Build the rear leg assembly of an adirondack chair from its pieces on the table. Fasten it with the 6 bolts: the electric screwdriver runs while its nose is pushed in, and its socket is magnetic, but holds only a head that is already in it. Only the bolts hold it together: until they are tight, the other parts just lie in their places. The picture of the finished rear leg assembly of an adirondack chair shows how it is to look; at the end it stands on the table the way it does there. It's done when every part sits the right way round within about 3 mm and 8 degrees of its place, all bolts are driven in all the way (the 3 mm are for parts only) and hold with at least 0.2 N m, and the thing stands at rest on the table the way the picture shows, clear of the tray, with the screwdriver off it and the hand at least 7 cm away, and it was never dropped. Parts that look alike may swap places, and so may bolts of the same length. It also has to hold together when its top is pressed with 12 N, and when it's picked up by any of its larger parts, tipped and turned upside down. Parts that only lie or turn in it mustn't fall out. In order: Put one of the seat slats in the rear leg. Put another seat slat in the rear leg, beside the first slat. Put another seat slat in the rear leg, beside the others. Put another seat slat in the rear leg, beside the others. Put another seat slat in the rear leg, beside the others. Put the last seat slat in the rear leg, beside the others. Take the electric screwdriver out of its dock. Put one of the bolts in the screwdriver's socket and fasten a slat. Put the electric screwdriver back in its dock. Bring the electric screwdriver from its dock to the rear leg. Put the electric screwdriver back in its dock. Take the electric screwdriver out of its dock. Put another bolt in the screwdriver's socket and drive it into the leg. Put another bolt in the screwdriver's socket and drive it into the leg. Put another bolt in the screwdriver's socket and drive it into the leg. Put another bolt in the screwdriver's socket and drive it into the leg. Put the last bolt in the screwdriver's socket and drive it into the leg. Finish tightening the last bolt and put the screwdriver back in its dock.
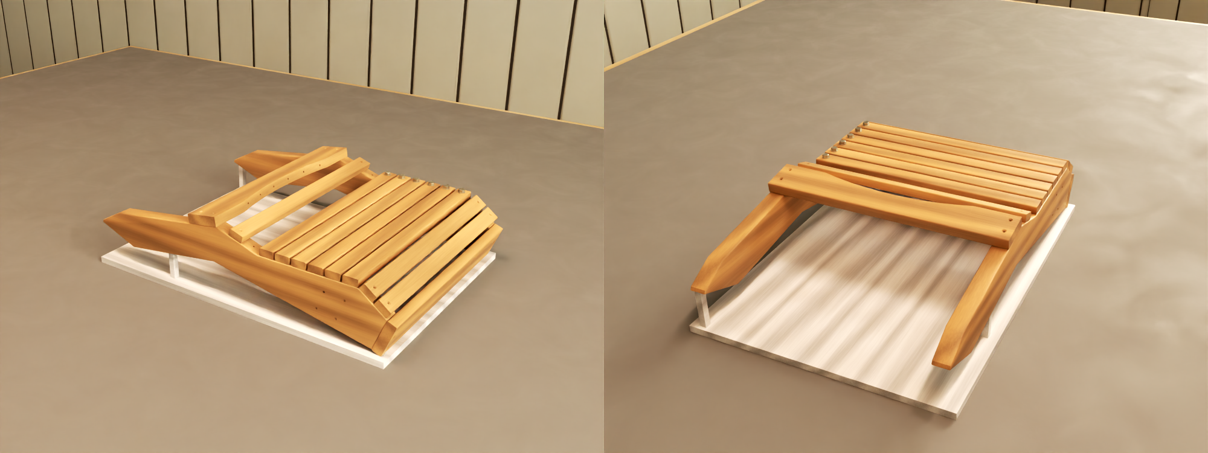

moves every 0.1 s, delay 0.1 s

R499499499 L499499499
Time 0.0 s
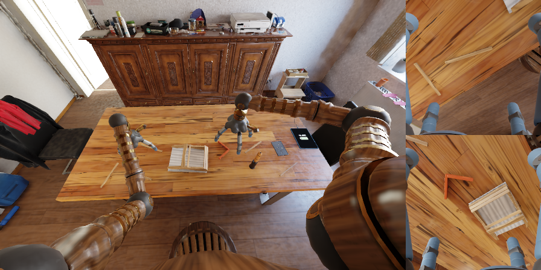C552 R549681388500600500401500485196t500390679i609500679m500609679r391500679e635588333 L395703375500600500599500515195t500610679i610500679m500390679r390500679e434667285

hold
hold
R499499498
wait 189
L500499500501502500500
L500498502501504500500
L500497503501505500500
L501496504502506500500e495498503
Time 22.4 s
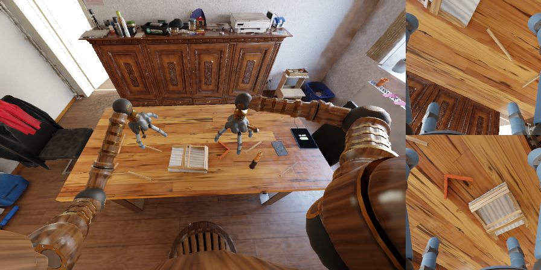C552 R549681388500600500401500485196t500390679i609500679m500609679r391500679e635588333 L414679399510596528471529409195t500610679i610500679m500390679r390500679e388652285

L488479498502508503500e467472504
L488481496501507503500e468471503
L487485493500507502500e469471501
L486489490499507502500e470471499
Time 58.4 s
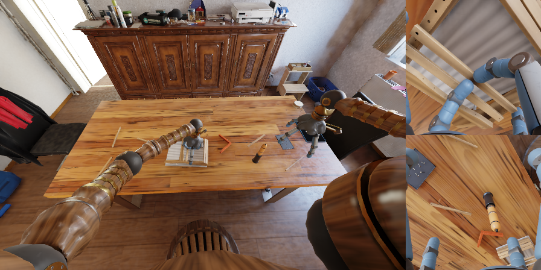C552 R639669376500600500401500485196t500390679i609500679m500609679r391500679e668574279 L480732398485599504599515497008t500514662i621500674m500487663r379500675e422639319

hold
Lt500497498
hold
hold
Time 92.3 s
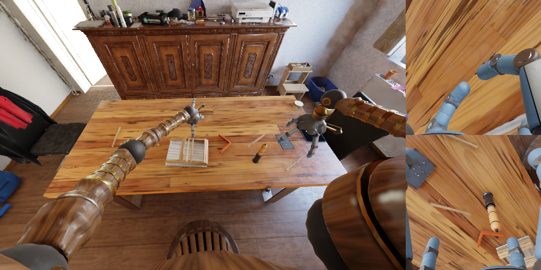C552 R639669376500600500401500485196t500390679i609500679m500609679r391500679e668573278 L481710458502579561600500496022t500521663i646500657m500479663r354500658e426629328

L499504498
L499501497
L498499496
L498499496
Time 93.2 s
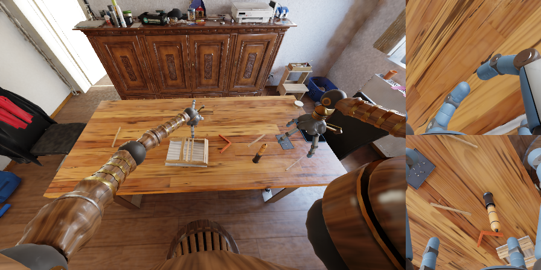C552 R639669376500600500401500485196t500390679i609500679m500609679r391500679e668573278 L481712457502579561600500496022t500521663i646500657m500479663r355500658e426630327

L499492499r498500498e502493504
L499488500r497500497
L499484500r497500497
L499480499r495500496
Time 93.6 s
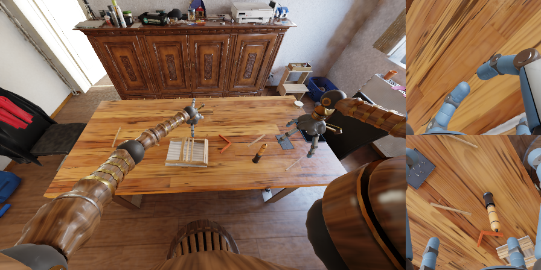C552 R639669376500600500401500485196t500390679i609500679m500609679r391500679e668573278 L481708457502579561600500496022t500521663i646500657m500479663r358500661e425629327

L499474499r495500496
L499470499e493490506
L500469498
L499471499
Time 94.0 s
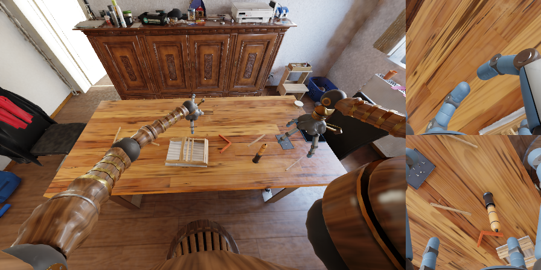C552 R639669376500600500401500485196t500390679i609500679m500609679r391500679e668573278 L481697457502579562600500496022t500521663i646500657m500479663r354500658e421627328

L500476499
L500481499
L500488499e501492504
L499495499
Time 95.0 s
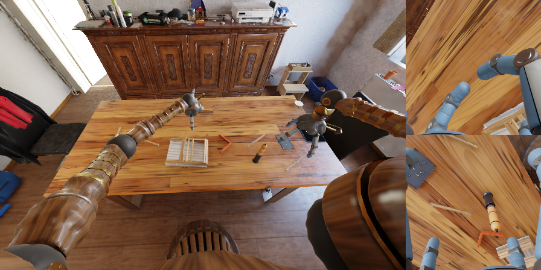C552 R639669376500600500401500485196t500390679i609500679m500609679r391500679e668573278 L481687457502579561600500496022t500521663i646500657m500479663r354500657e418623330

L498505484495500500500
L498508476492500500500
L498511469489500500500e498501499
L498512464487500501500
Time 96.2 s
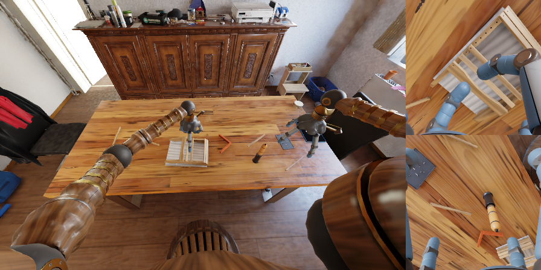C552 R639669376500600500401500485196t500390679i609500679m500609679r391500679e668573279 L480705413501599514600500496022t500521663i646500657m500479663r354500657e412631323

L499522474490500501500
L499525481493500501500e509504499
L498525489496500500500
L497524496
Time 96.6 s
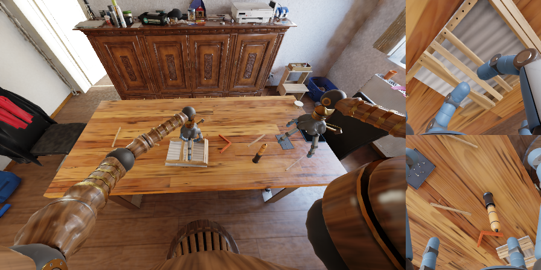C552 R639669376500600500401500485196t500390679i609500679m500609679r391500679e668573279 L480716403499600501600501496022t500521663i646500657m500479663r354500657e414635321

L498518499
L499511499500500500500
L499505499
hold
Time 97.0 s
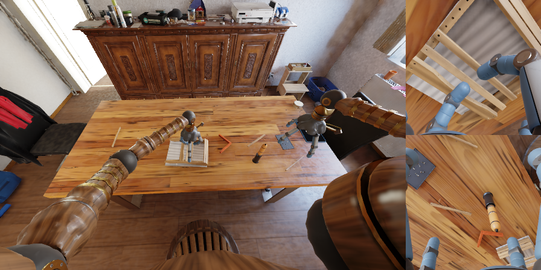C552 R639669376500600500401500485196t500390679i609500679m500609679r391500679e668573279 L479723403500600500600500496022t500521663i646500657m500479663r354500657e417637320

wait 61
Ri503500499r497500499
Ri512500495r488500495
Ri521500490r479500490
Ri524500487r476500487
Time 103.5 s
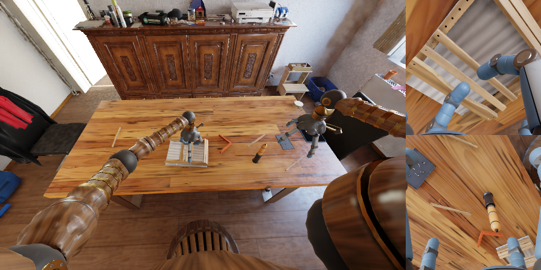C552 R639669376500600500401500485196t500390679i613500678m500609679r387500678e668573279 L479723403500600500600500496022t500521663i646500657m500479663r354500657e417637320

Ri520500487r480500487
Ri515500489r485500489
Ri511500491r489500491
hold
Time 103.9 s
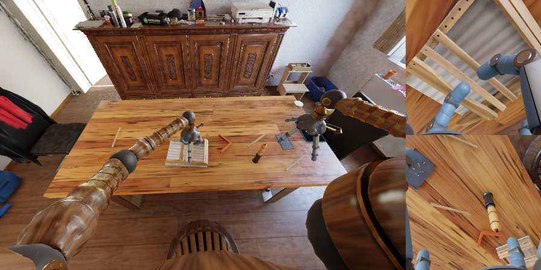C552 R639669376500600500401500485196t500390679i640500663m500609679r360500663e668573279 L479723403500600500600500496022t500521663i646500657m500479663r354500657e417637320

hold
Ri501500499r499500499
hold
R501502498500501500500t500506500m500495500 L497497498
R503507498500504500500t500511500m500489500 L494493496500501500500
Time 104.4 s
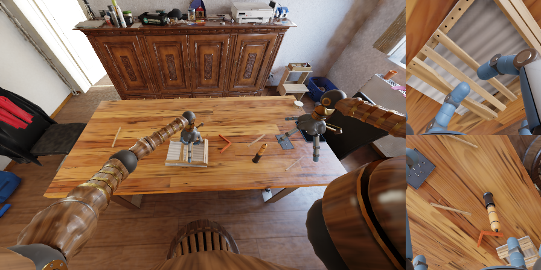C552 R639669376500600500401500485196t500391679i646500657m500609679r354500657e668574279 L479723403500600500600500496022t500521663i646500657m500479663r354500657e416637319

R507515497501508500500t500512500m500489500 L489487493500502500500
R513523496501512500500t500509500m500489500e499514499 L483480490500504500500e481497497
R516532494500515500500t500506500m500489500 L477473487500506500500
R518539494500519499500t500505500m500489500 L471468486499507500500
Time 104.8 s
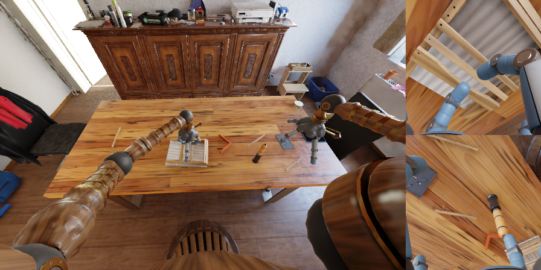C552 R642676376500600500400500497173t500404679i646500657m500596679r354500657e668577277 L475718400499600500600501492022t500521663i646500657m500479663r354500657e410637317

R521543495500521499500t500505500m500489500 L466467484499508500500e469494491
R523544497501521499500t500507500m500489500 L462466483499509500500
R524545496501521499500t500507500m500489500e493528502 L459467482499509500500
R524545495501521499500t500508500m500489500 L459468479498510500500
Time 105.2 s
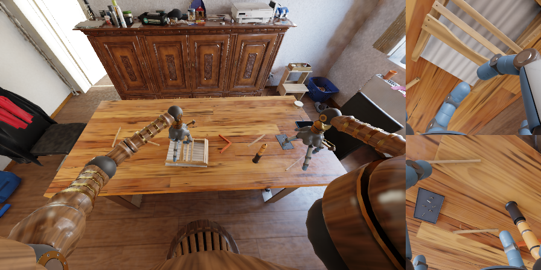C552 R652695374500600499404500527152t500411679i646500657m500582679r354500657e666590276 L461704394500600501598500480022t500521663i646500657m500479663r354500657e395637311

R523543495501521499500t500508500m500489500 L457468478498510500500e466490486
R523543496500521499500t500508500m500489500 L456468479499510501500
R523542497500521499500t500508500m500488500e489527509 L454470480499511501500e465485485
R523542496501521499500t500508500m500488500 L454472480498511500500e459472486
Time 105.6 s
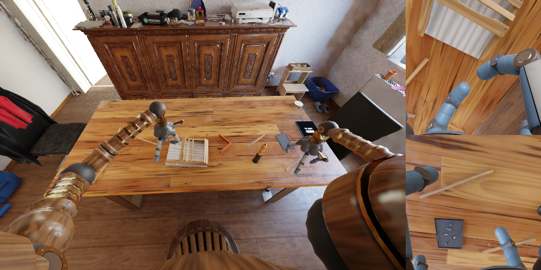C552 R663715373500600499418500557128t500422679i646500657m500569679r354500657e662603277 L443690385500600502594501465022t500521663i646500657m500479663r354500657e379634302

R522539496501520499500t500508500m500488500 L453476479498511500500e459471483
R519534496501517499500t500511500m500487500 L451480477498511500500e464477477
R514526497501513498500t500512500m500487499 L450486476499511500500e462472474
R509516498501509498500t500512500m500487494 L450489476499511500500e464472472
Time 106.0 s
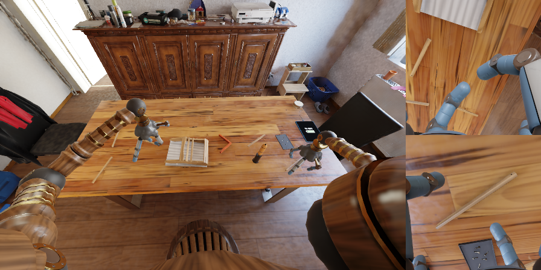C552 R673733371499600499438500579102t500433679i646500657m500554679r354500657e657613280 L423679375500600501586501450022t500521663i646500657m500479663r354500657e361624292

R504507499501505499500t500513500m500487489 L449492475499512500500
R501501499t500513500m500489487 L448494474499512500500e475487464
Rt500513495m500489490 L447495473499512500500
Rt500513489m500489494 L448495474499512500500e479486463
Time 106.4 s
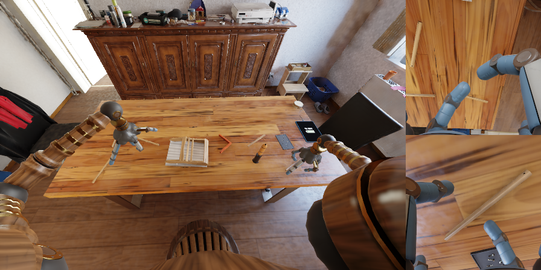C552 R676738371500600500446500584068t500449679i646500657m500537669r354500657e656616282 L401676365500600501576501435022t500521663i646500657m500479663r354500657e347615275

Rt500511487m500490498 L449495475499512500500
Rt500511489 L448494475499512500500
R500499500t500510494m500494500 L448495474499512500500e486484464
Rm500495499 L448496475499512500500
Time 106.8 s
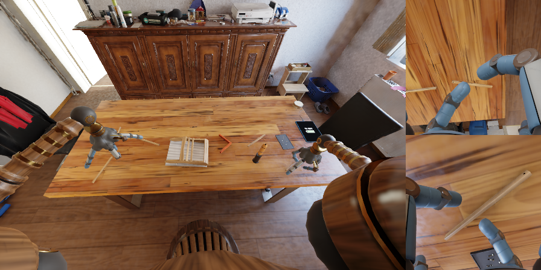C552 R676738371500600500445500584038t500467664i646500657m500525663r354500657e656616282 L376673352500600500560500420022t500521663i646500657m500479663r354500657e337608253

Rt500505499 L449495476500512500500
Rt500504500m500498500 L449495476500512501500e492485468
Rt500504500 L448495475500512501500
Rt500505500 L448495474499512500500
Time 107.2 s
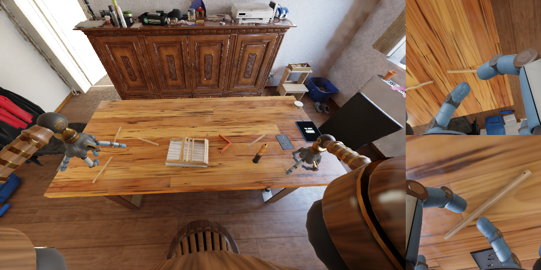C552 R676738372500600500445500584028t500474663i646500657m500521663r354500657e656617283 L356672343500600501545500411022t500521663i646500657m500479663r354500657e334603241

Rt500502499i499500501m500497498r501500501 L452495476500512500500e495486476
Rt500503497i495500505m500494496r505500505 L459495479500510501500
Rt500501500i500500501m500501500r500500501 L467495483500507501500
Rt500501501i501500499r499500499 L479496489500505500500
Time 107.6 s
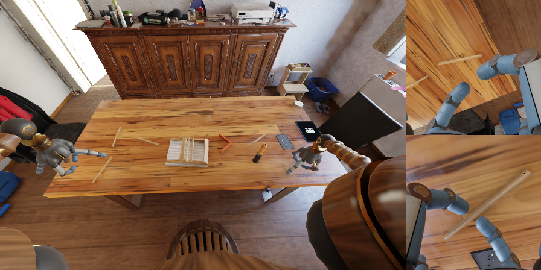C552 R676737372500600500445500584021t500478662i645500658m500518661r355500658e656616283 L335669333500600500529500404022t500521663i646500657m500479663r354500657e333597229

L488497493500503500500
Ri502500498r498500498 L495498497
Ri504500496r496500496 L499499499500500501500
Ri504500496r496500496 L500500499
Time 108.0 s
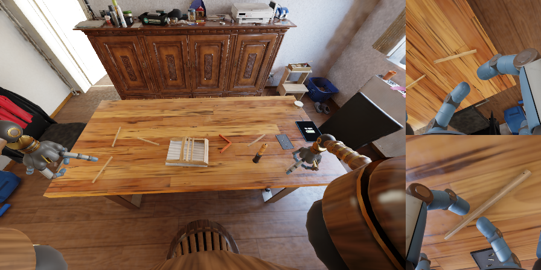C552 R676737372500600500445500584022t500479663i643500660m500521663r357500660e656616283 L329668330501600501523500403022t500521663i646500657m500479663r354500657e333596225

hold
Ri504500496r496500496
Rr497500497
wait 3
Rr497500497
hold
hold
Rr497500497
hold
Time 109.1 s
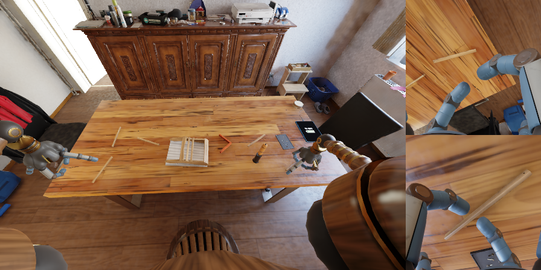C552 R676737372500600500445500584022t500479663i643500660m500521663r359500662e656616283 L329668330500600500524500403022t500521663i646500657m500479663r354500657e332596225

Rr497500497
Rr497500497
Rr497500497
Rr497500497
Rr497500497
hold
Rr495500496
Rr494500495
hold
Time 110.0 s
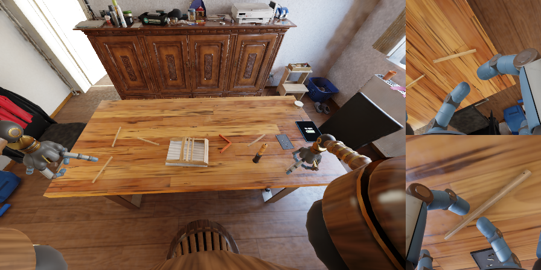C552 R676737372500600500445500584022t500479663i643500660m500521663r361500663e656616283 L329668330500600500524500403022t500521663i646500657m500479663r354500657e332596225

Rr495500496
Rr495500496
Rr495500496
Rr497500497
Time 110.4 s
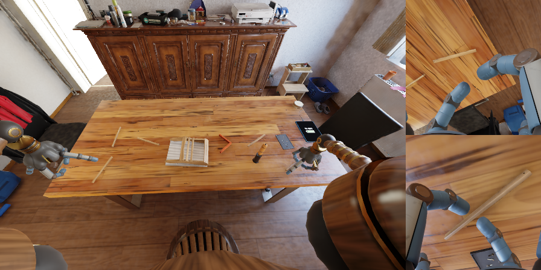C552 R676737372500600500445500584022t500479663i643500660m500521663r357500660e656616283 L329668330500600500524500403022t500521663i646500657m500479663r354500657e332596225

hold
hold
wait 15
Rt500498500m500502500
R498501503
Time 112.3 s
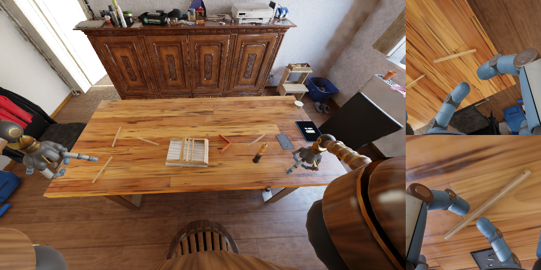C552 R676737372500600500445500584022t500479663i643500660m500521663r354500658e656616283 L329668330500600500524500403022t500521663i646500657m500479663r354500657e332596225

R496504508500501500500
R493509513
R491512516
R493513512
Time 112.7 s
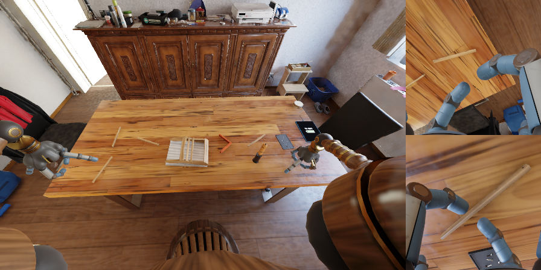C552 R674741376500600500446500584026t500477663i643500660m500523663r354500658e652619289 L329668330500600500524500403022t500521663i646500657m500479663r354500657e332596226

R497511506
R498507504
R497503504
R496501505
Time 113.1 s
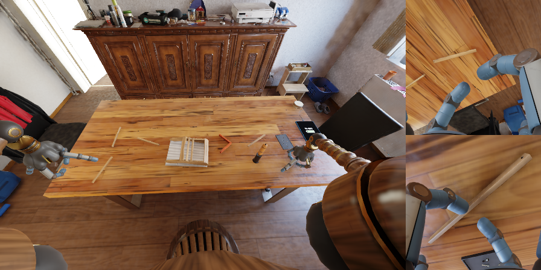C552 R673745379500600500446500584026t500477663i643500660m500523663r354500658e650621292 L329668330500600500524500403022t500521663i646500657m500479663r354500657e333596225

R496500505
R497496504e498496508
R497492502
R498488497
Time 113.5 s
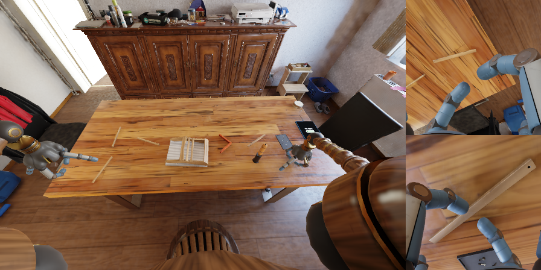C552 R671745382500600500446500584026t500477662i643500660m500523663r354500658e649621295 L329669330500600500524500403022t500521663i646500657m500479663r354500657e333596225

R499487489
R501487482
R500489477
R500491480
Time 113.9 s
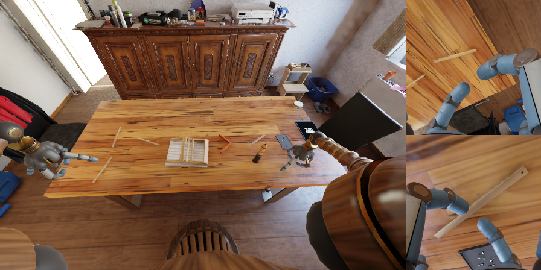C552 R671740378501600500446500584026t500477662i643500660m500523663r354500658e653619288 L329669330500600500524500403022t500521663i646500657m500479663r354500657e333596225

R500494486
R500497492
hold
hold
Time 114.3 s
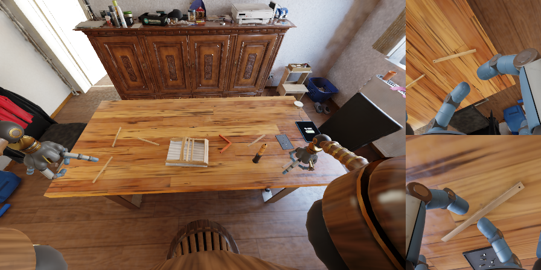C552 R671738372501600500446500584026t500477662i643500660m500523663r354500658e656617281 L329669330500600500524500403022t500521663i646500657m500479663r354500657e333596226

hold
hold
hold
hold
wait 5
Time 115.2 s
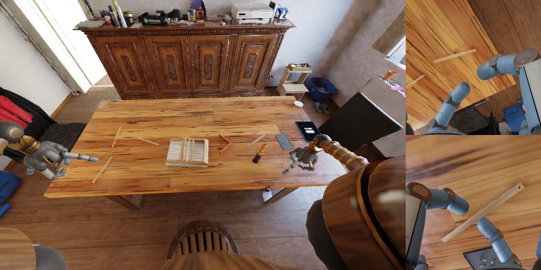C552 R671738372500600500446500584026t500477662i643500660m500523663r354500658e656617281 L329669330500600500524500403022t500521663i646500657m500479663r354500657e333596225

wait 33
R500500500t500502500i503500497m500498500
R500502503500501500500t500502499i502500498m500497498r502500501
R500504507t500503498i498500502m500495497r508500506e496501514
R499508513500502500500i495500504m500495498r508500506
R499511517500503500500t500502499i494500505m500497499r507500506
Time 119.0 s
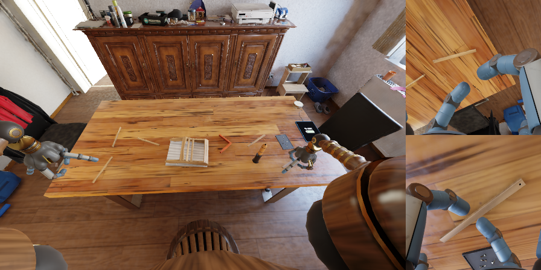C552 R671739374500600500447500585020t500480661i641500662m500519661r359500661e655618284 L329669330500600500524500403022t500521663i646500657m500479663r354500657e333596226

R499513517i494500505r507500505
R500512513500502499500t500499502i508500493m500503503r493500495
R500511507i507500494r491500493
R501508503i507500494m500503502r491500493
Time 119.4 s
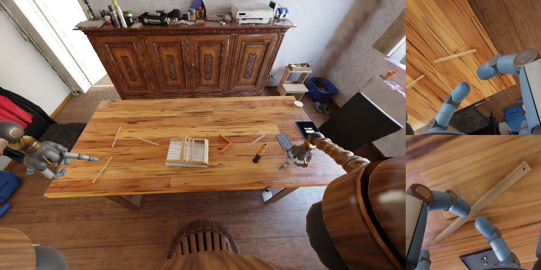C552 R670745381500600499450501587019t500480662i640500663m500519662r360500663e649621293 L329669330500600500524500403022t500521663i646500657m500479663r354500657e333596225

R501505500i504500496
R500503499
hold
hold
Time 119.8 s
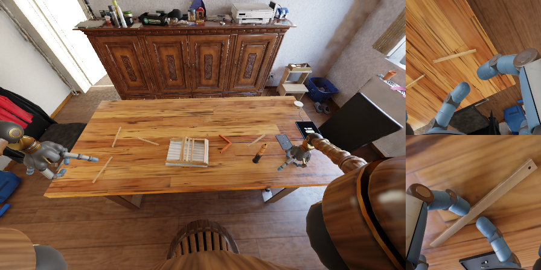C552 R671748382500600499450501587021t500480663i645500658m500520663r354500658e647623296 L329669330500600500524500403022t500521663i646500657m500479663r354500657e333596225

Rt500502500m500497500
Rt500505500m500495500
Rm500495500
Rt500505500m500495500
Rt500501500m500498499
